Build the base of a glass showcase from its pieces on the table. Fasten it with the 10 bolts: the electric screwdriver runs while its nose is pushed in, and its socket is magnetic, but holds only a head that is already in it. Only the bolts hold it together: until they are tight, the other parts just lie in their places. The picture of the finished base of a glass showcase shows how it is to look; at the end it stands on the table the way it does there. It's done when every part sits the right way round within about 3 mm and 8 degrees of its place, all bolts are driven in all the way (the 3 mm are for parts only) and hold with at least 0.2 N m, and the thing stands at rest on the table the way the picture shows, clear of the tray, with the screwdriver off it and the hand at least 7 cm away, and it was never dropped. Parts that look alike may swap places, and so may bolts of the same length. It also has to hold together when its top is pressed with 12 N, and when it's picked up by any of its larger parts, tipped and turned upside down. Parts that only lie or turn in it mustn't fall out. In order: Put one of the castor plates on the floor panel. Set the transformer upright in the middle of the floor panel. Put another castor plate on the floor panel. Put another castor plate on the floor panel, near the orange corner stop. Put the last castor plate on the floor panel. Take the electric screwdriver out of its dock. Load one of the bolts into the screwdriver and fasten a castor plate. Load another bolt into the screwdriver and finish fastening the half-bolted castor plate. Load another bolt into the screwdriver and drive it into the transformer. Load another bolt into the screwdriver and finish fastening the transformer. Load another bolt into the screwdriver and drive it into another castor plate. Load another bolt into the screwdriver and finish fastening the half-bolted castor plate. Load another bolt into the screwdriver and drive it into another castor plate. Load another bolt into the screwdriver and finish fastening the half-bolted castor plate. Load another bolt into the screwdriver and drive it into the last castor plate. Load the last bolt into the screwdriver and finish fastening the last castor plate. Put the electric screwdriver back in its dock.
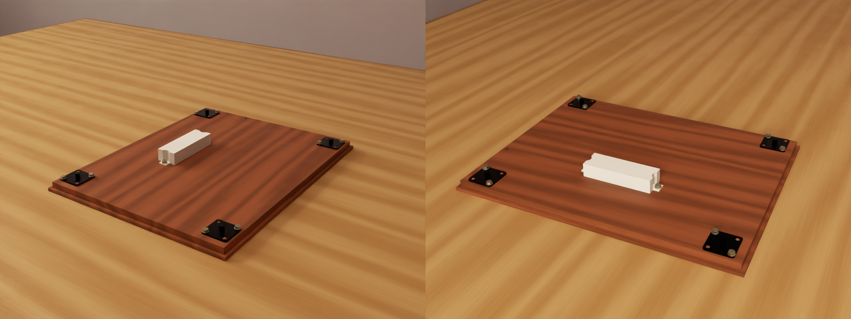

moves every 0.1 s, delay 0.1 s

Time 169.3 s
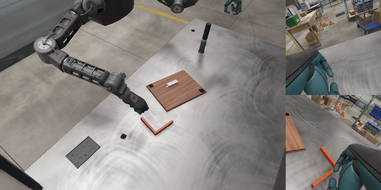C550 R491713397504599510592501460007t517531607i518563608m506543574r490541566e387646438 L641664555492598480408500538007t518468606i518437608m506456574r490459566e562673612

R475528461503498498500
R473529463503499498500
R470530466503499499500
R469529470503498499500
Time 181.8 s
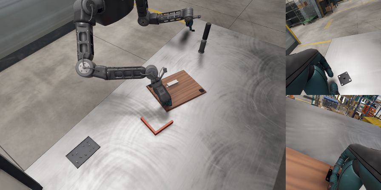C550 R533736429519598510544500410000t518539606i519555607m507545563r490543556e422686450 L600737633521598498490500400007t518468606i518437608m506456574r490459566e501710629

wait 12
R501501498
R503503494500498501500
R504504490500497501500
R505505487500496500500
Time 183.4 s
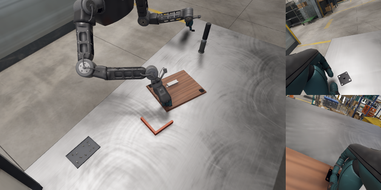C550 R534736428518598510545501411000t518539606i519555607m507545563r490543556e422685450 L600737633521598498490500400007t518468606i518437608m506456574r490459566e501710629

R504506488500496500500
R503506493
R502505499
R500505501
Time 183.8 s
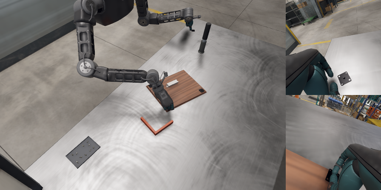C550 R536739424517598511549501413000t518539606i519555607m507545563r490543556e424685449 L600737633521598498490500400007t518468606i518437608m506456574r490459566e501710629

R500505501
R500505502
R499505502i501495497
R499505502
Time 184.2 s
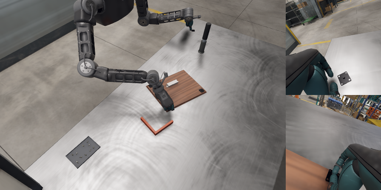C550 R536739423518598510549500413000t518539605i519555607m507545563r490543556e424685449 L600737632521598498490500400007t518468606i518437608m506456574r490459566e501710629

hold
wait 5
R499504502501499500500
R499503504
R499502505500499500500
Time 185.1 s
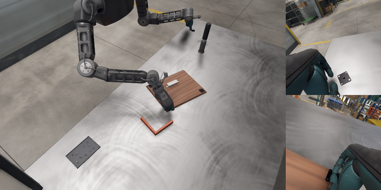C550 R536739424518598510549500413000t518539605i519555607m507545563r490543556e424685449 L600737632521598498490500400007t518468606i518437608m506456574r490459566e501710629

R499502503
R500501500500499500500t500505498i500496498
hold
R499501500i500498500
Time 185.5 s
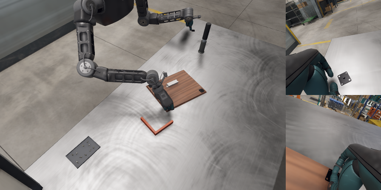C550 R536739424518598511551500414000t518541605i520552605m507545563r490543556e424685449 L600737633521598498490500400007t518468606i518437608m506456574r490459566e501710629

R500501500
Rt500504498
R501502500i500498499
hold
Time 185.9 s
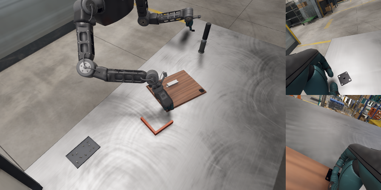C550 R536739425518598511551500414000t517540605i519551606m507545563r490543556e423685449 L600737633521598498490500400007t518468606i518437608m506456574r490459566e501710629

hold
Rt501505499
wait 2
R500501500t501501500i500502501m500499504r500499503
Rt501496501i499506502m499499509r500499506
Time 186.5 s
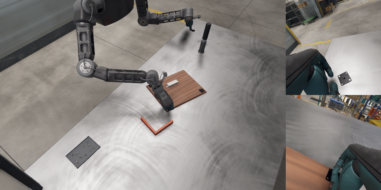C550 R536739425518598511551500414000t517541605i520551605m507545563r490543556e423685449 L600737633521598498490500400007t518468606i518437608m506456574r490459566e501710629

Rt501494501i499508502m499501508r500498509
R500501500t500494501m500500506r500498507
Ri499505502m500500504r500499504
R500498500t500495501i499504501
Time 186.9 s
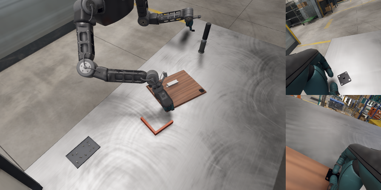C550 R535740424518598511551501414001t518536606i519559607m506544572r490540565e423685449 L600737633521598498490500400007t518468606i518437608m506456574r490459566e501710629

R500495500i499503500
R497492499
R491489498
R486488497
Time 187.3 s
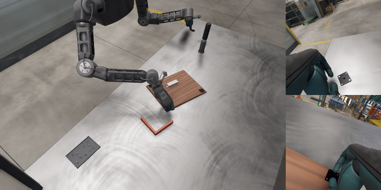C550 R535738425518598511551500414007t518531607i518563608m506544574r490540566e423685449 L600737633521598498490500400007t518468606i518437608m506456574r490459566e501710629

R486490497
R489494498
R495497499
hold
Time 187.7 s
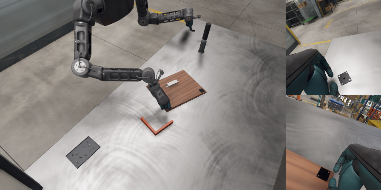C550 R530734423518598511551500414007t518531607i518563608m506544574r490540566e417682447 L600737633521598498490500400007t518468606i518437608m506456574r490459566e501710629

hold
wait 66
L502501500
L506502501
L511505502
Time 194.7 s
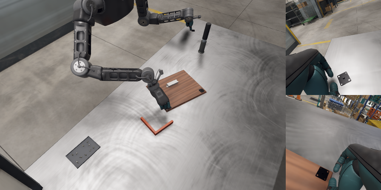C550 R529734423518598511551500414007t518531607i518563608m506544574r490540566e417682447 L601737633521598498490500400007t518468606i518437608m506456574r490459566e501710629

L515508503500499500500
L515510504
L511509503
L504509502e503499503
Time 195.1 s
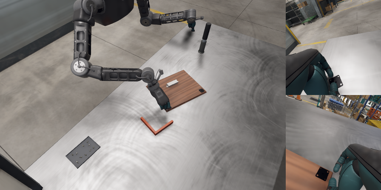C550 R530734423518598511551500414007t518531607i518563608m506544574r490540566e417682447 L607740634521598498491500400007t518468606i518437608m506456574r490459566e506710628

L501506501
L500504500
hold
hold
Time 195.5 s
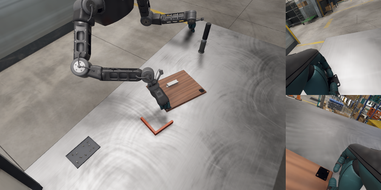C550 R529734423518598511551500414007t518531607i518563608m506544574r490540566e417682447 L607743634521598498491500400007t518468606i518437608m506456574r490459566e506709629

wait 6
L499499500t500501501i500501501
L498498500
L498499500
L499501500
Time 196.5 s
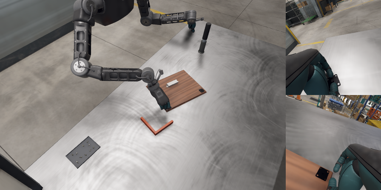C550 R529734423518598511551500414007t518531607i518563608m506544574r490540566e417682447 L607742634521598498491500400007t518469607i518438608m506456574r490459566e506709629

L500502500i500500499
Li500499499
hold
Lt500499500
hold
Lt500498500i500502500
Li500501500
Lt500496499i500503499m500500498r500500498
Lt501494498i501505498m500500497r500500497
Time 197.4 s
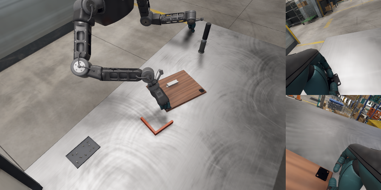C550 R529734423518598511551500414007t518531607i518563608m506544574r490540566e417682447 L607743634521598498491500400006t518468606i518438607m506456574r490459566e506709629

Li501505498m500500497r500500497
Lt500496499m500500497r500500497
Lt500497499i500502499m500500497r500500497
Li500502499m500500497r500500497
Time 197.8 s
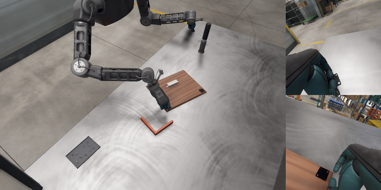C550 R529734423518598511551500414007t518531607i518563608m506544574r490540566e417682447 L607743634521598498491500400000t518462604i519443606m506456571r490459562e506710629

Lt500499500i500501500m500500497r500500497
Lt500500501i500501501m500500497r500499498
hold
Lt500499500i500502500
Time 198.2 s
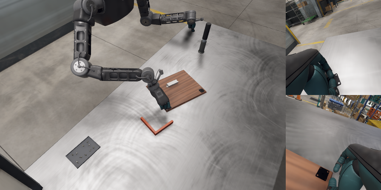C550 R529734423518598511551500414007t518531607i518563608m506544574r490540566e417682447 L607743634521598498491500400000t518461604i519444606m506456567r490459559e506709629

Lt500498500m500500501r500500501
hold
L499502500
hold
L499501500
L499498500
L499495500i500502499
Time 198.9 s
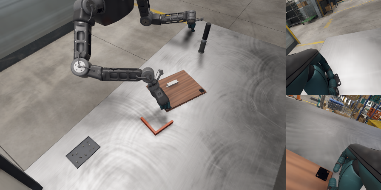C550 R530734423518598511551500414007t518531607i518563608m506544574r490540566e417682447 L607743634521598498491500400000t518461605i519444606m506456567r490459559e505710629

L500493500t500498499i501503499
L501491500t500497499
L501489500t500496498i501504498m500499499r500499499
L500489500t500495498i500505498m500499498r500499498
